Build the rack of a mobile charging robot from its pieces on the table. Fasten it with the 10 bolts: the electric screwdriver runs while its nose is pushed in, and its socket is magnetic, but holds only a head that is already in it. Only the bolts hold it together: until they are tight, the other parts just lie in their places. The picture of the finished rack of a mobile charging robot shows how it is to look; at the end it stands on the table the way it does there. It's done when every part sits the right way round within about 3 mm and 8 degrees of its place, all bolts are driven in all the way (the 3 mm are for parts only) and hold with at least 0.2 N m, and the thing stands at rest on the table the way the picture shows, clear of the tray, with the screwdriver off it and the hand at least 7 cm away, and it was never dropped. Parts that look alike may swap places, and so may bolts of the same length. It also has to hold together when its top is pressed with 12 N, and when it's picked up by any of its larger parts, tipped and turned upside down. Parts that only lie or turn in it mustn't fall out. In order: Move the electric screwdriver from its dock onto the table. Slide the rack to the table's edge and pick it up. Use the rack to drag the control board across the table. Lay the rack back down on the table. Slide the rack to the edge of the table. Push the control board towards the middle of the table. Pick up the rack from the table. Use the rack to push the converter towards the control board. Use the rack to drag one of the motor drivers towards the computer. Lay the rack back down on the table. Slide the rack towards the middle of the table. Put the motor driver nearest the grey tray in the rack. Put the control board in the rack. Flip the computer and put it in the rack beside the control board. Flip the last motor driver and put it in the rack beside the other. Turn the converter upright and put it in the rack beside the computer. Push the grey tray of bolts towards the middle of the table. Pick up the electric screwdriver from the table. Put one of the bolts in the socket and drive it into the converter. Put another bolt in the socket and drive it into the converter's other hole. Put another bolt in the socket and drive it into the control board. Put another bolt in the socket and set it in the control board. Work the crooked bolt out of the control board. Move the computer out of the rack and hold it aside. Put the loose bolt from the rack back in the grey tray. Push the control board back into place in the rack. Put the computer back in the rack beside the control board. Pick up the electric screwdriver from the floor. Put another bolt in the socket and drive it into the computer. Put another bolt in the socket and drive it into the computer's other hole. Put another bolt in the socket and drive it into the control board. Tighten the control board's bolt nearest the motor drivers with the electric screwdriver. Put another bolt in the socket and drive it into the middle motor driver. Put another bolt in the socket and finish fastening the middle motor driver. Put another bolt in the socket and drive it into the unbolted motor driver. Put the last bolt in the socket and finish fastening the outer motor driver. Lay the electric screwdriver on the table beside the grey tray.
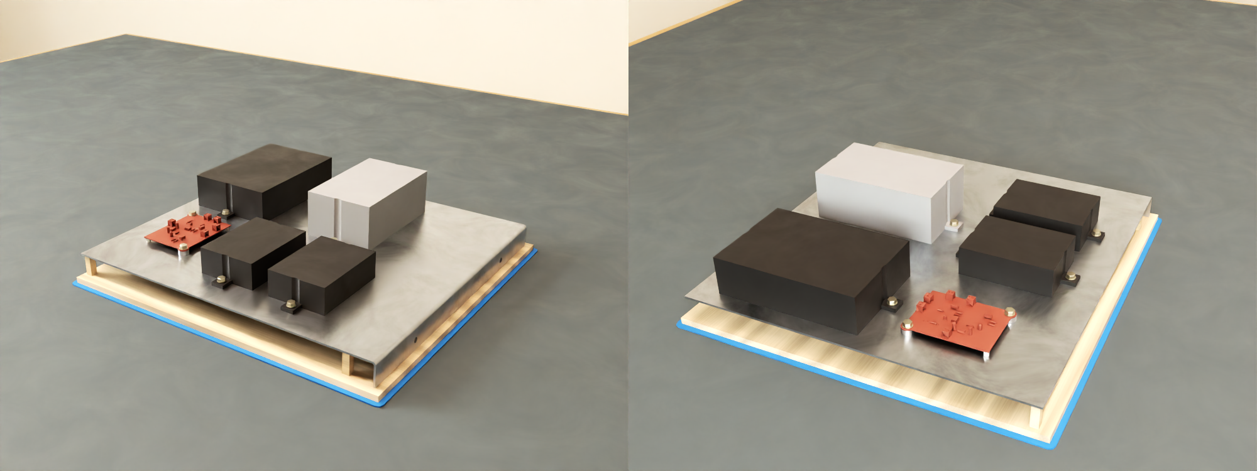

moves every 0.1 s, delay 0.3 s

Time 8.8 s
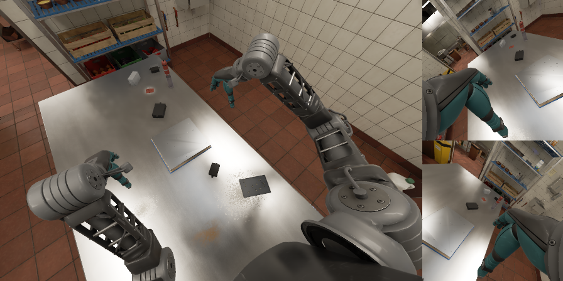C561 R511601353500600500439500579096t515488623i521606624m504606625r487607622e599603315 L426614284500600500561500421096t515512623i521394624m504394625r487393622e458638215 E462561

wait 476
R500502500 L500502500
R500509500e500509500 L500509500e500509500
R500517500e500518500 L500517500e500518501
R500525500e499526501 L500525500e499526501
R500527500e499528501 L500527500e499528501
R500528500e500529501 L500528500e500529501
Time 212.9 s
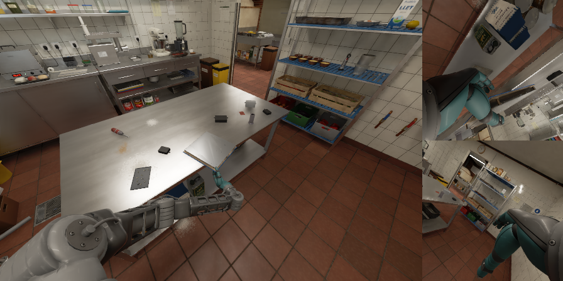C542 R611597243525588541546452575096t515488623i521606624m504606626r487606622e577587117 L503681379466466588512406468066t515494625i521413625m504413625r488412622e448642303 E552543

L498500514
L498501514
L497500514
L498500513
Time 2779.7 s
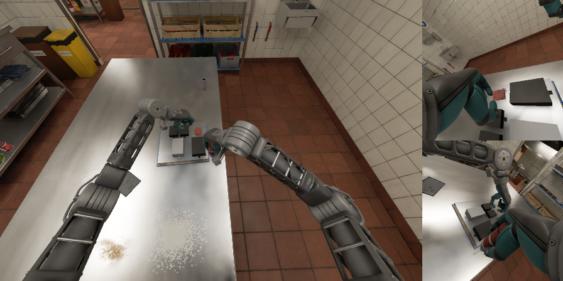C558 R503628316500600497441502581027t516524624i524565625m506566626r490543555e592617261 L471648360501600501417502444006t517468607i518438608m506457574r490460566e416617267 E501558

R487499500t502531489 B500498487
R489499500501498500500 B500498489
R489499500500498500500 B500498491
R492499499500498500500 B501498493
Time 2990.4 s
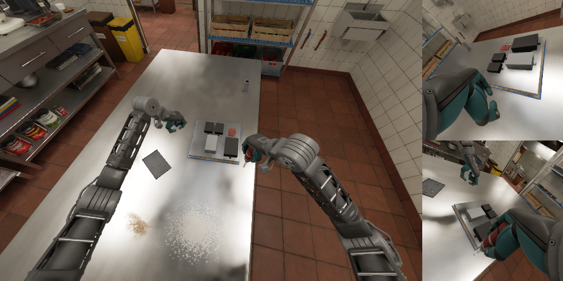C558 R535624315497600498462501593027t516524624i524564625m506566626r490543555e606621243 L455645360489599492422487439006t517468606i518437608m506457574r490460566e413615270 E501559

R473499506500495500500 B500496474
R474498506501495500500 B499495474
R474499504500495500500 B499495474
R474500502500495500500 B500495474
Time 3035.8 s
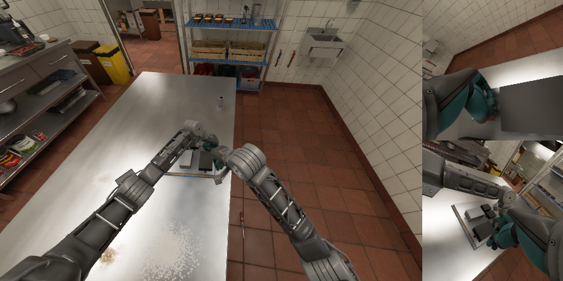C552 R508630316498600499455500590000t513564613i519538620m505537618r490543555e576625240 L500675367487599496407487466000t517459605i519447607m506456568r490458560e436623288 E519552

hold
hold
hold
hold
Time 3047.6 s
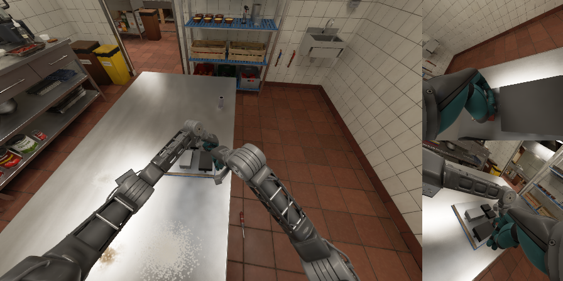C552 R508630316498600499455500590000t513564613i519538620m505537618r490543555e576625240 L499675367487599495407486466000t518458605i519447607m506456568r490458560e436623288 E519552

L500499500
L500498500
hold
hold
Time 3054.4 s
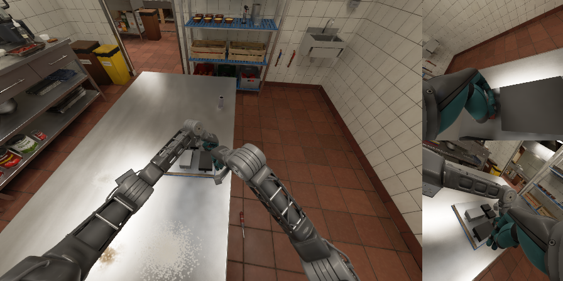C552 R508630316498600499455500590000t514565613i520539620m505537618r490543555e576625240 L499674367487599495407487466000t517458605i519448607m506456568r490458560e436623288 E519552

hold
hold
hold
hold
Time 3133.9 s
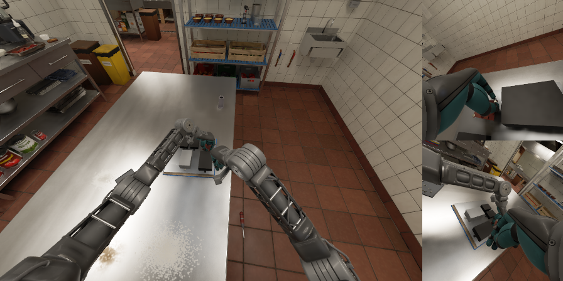C552 R508630316498600499455500590000t514565613i520539620m505538618r490543555e576625240 L497671366504599487406500466003t516466624i516439625m506457570r490459562e433624287 E519552

hold
hold
hold
hold
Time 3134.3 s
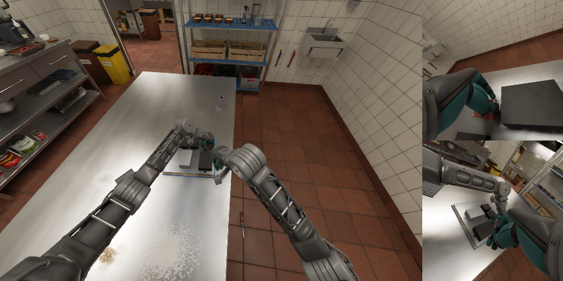C552 R508630316498600499455500590000t514565613i520539620m505538618r490543555e576625240 L497672367504599487406500466003t516466624i516440624m506457570r490459562e433624287 E519552

hold
hold
hold
hold
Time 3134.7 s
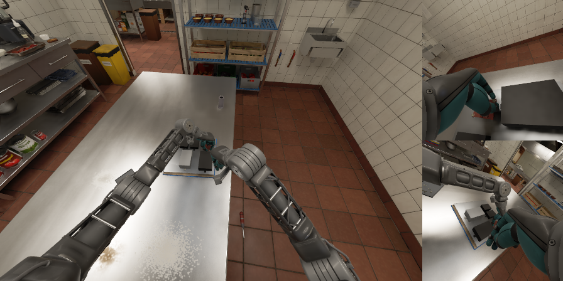C552 R508630316498600499455500590000t514565613i520539620m505538618r490543555e576625240 L497672367504599487406500466003t516466624i516440624m506457570r490459562e433624287 E519552

hold
hold
hold
hold
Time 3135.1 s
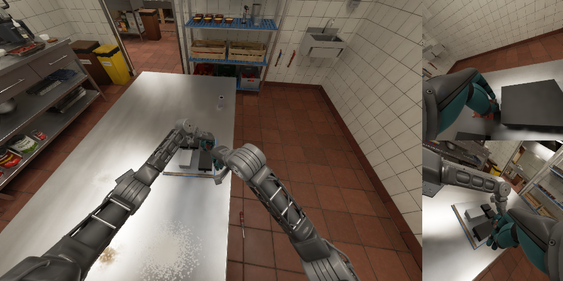C552 R508630316498600499455500590000t514565613i520539620m505538618r490543555e576625240 L497672367504599487406500466003t516466624i516440624m506457570r490459562e433624287 E519552

hold
hold
hold
hold
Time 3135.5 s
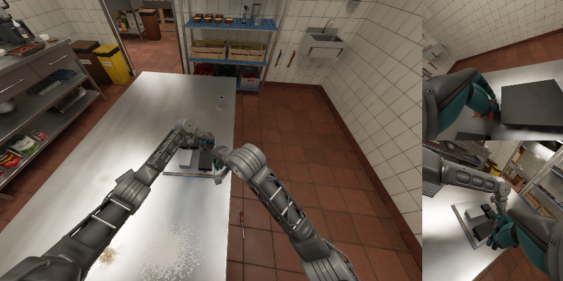C552 R508630316498600499455500590000t514565613i520539620m505538618r490543555e576625240 L497672367504599487406500466003t516466624i516440624m506457570r490459562e433624287 E519552

hold
hold
hold
hold
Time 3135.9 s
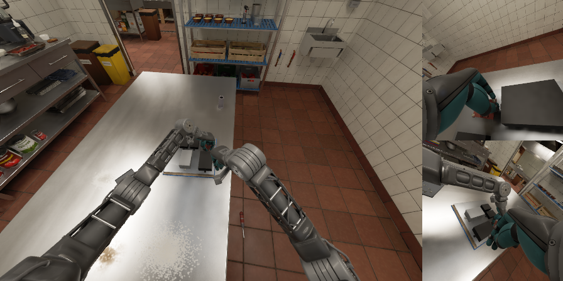C552 R508630316498600499455500590000t514565613i520540620m505538618r490543555e576625240 L497672367504599487406500466003t516466624i516440624m506457570r490459562e433624287 E519552

hold
hold
hold
hold
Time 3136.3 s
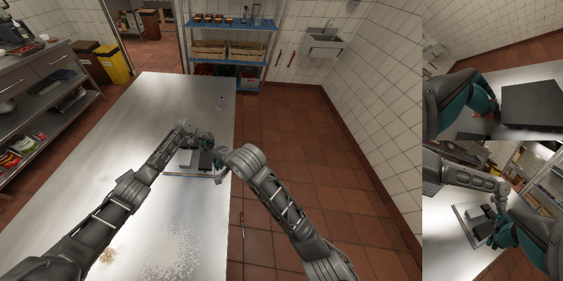C552 R508630316498600499455500590000t514565613i520539620m505538618r490543555e576625240 L497672367504599487406499466003t516466624i516440624m506457570r490459562e433624287 E519552

hold
hold
hold
hold
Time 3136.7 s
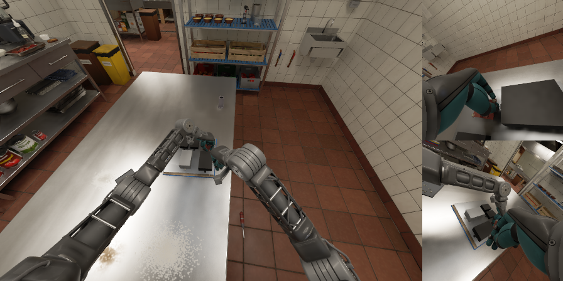C552 R508630316498600499455500590000t514565613i520540621m505538618r490543555e576625240 L497672367504599487406500466003t516466624i516440624m506457570r490459562e433624287 E519552

hold
hold
hold
hold
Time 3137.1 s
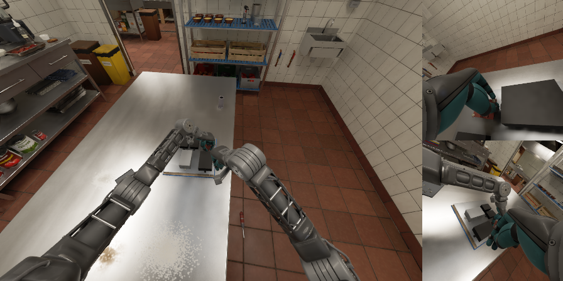C552 R508630316498600499455500590000t514565613i520540620m505538618r490543555e576625240 L497672367504599487406499466003t516466624i516440624m506457570r490459562e433624287 E519552

hold
hold
hold
hold
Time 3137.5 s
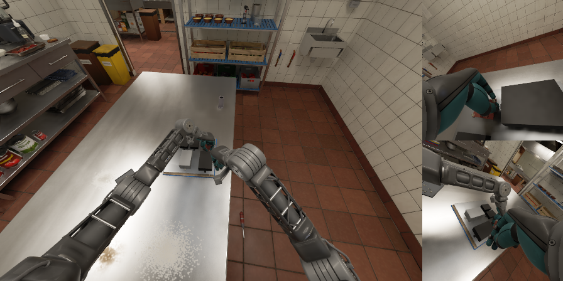C552 R508630316498600499455500590000t514565613i520539620m505538618r490543555e576625240 L497672367504599487406500466003t516466624i516440624m506457570r490459562e433624287 E519552

hold
hold
hold
hold
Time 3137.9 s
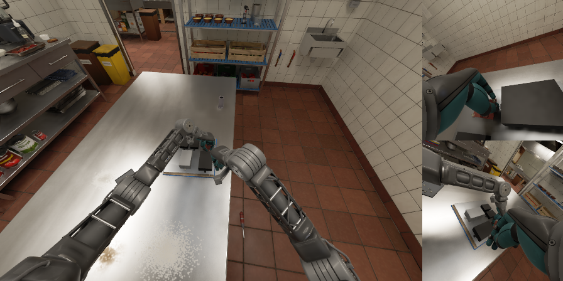C552 R508630316498600499455500590000t514565613i520540620m505538618r490543555e576625240 L497672367504599487406500466003t516466624i516440624m506457570r490459562e433624287 E519552

hold
hold
hold
hold
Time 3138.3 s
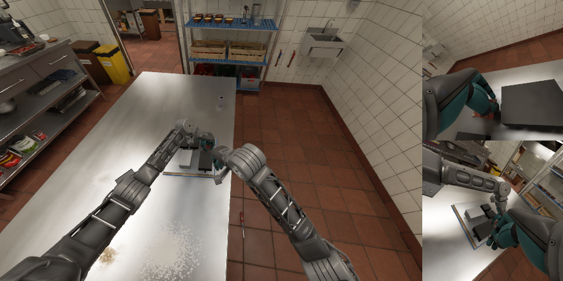C552 R508630316498600499455500590000t514565613i520539620m505538618r490543555e576625240 L497672367504599487406499466003t516466624i516440624m506457570r490459562e433624287 E519552

hold
hold
hold
hold
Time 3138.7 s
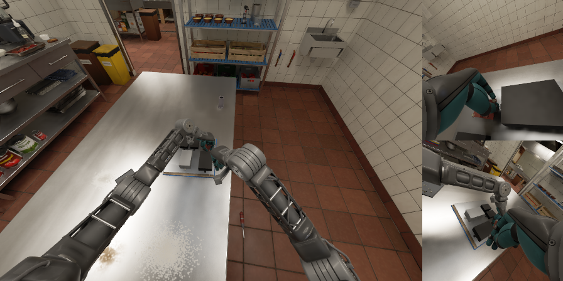C552 R508630316498600499455500590000t514565613i520539620m505538618r490543555e576625240 L497672367504599487406500466003t516466624i516440624m506457570r490459562e433624287 E519552

hold
hold
hold
hold
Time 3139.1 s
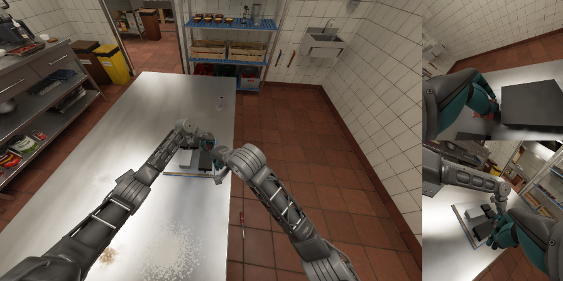C552 R508630316498600499455500590000t514565613i520539620m505538618r490543555e576625240 L497672367504599487406500466003t516466624i516440624m506457570r490459562e433624287 E519552

hold
hold
hold
hold
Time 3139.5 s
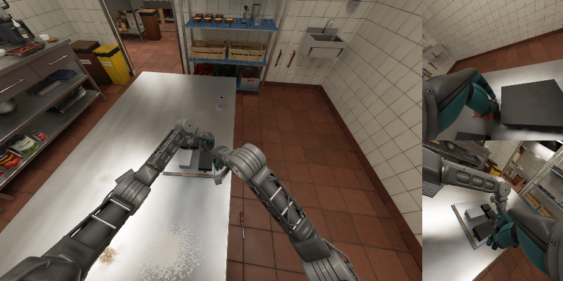C552 R508630316498600499455500590000t514565613i520539620m505538618r490543555e576625240 L497672367504599487406500466003t516466624i516440624m506457570r490459562e433624287 E519552

hold
hold
hold
hold
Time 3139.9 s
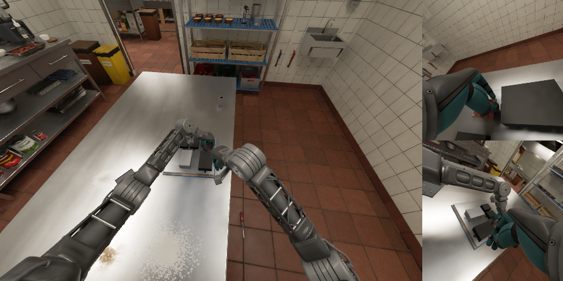C552 R508630316498600499455500590000t514565613i520540620m505538618r490543555e576625240 L497672367504599487406500466003t516466624i516440624m506457570r490459562e433624287 E519552

hold
hold
hold
hold
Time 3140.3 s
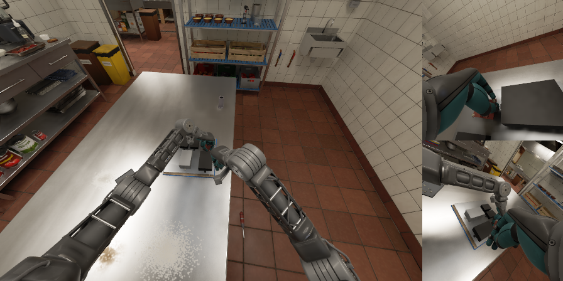C552 R508630316498600499455500590000t514565613i520540620m505538618r490543555e576625240 L497672367504599487406500466003t516466624i516440624m506457570r490459562e433624287 E519552

hold
hold
hold
hold
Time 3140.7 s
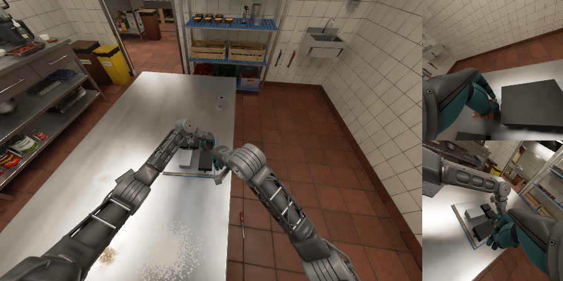C552 R508630316498600499455500590000t514565613i520540621m505538618r490543555e576625240 L497672367504599487406500466003t516466624i516440624m506457570r490459562e433624287 E519552

hold
hold
hold
hold
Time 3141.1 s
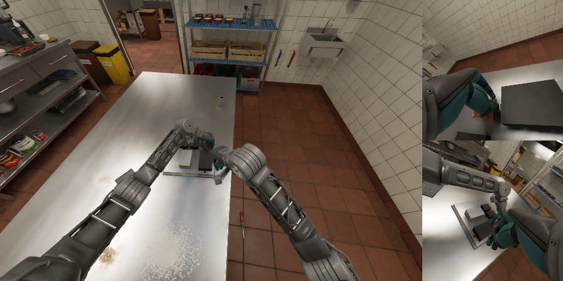C552 R508630316498600499455500590000t514565613i520539620m505538618r490543555e576625240 L497672367504599487406500466003t516466624i516440624m506457570r490459562e433624287 E519552

hold
hold
hold
hold
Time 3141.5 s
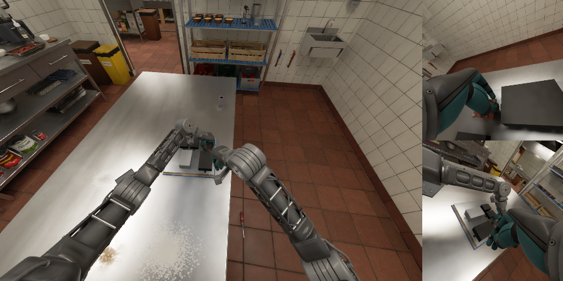C552 R508630316498600499455500590000t514565613i520539620m505538618r490543555e576625240 L497672367504599487406499466003t516466624i516440624m506457570r490459562e433624287 E519552

hold
hold
hold
hold
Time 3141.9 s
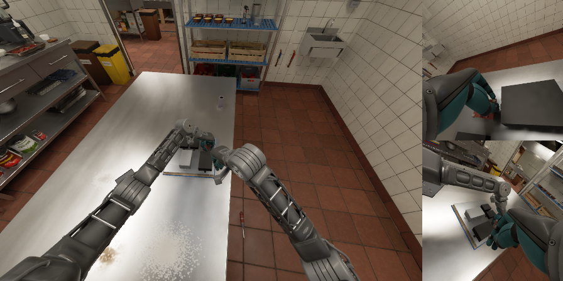C552 R508630316498600499455500590000t514565613i520539620m505538618r490543555e576625240 L497672367504599487406500466003t516466624i516440624m506457570r490459562e433624287 E519552

hold
hold
hold
hold
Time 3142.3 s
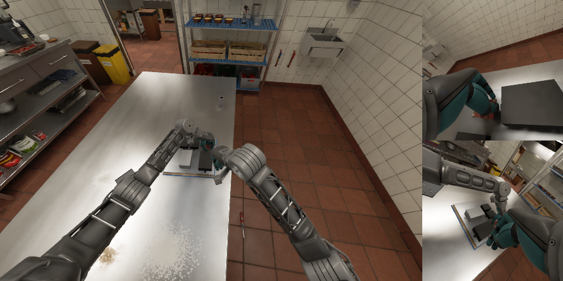C552 R508630316498600499455500590000t514565613i520539620m505538618r490543555e576625240 L497672367504599487406500466003t516466624i516440624m506457570r490459562e433624287 E519552

hold
hold
hold
hold
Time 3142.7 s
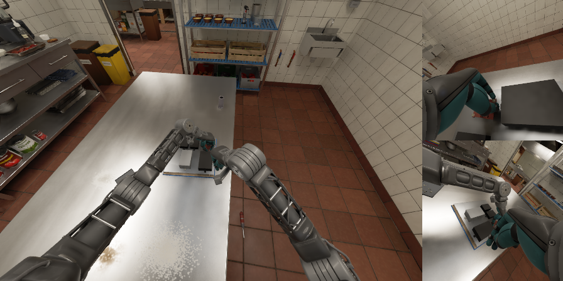C552 R508630316498600499455500590000t514565613i520539620m505538618r490543555e576625240 L497672367504599487406500466003t516466624i516440624m506457570r490459562e433624287 E519552

hold
hold
hold
hold
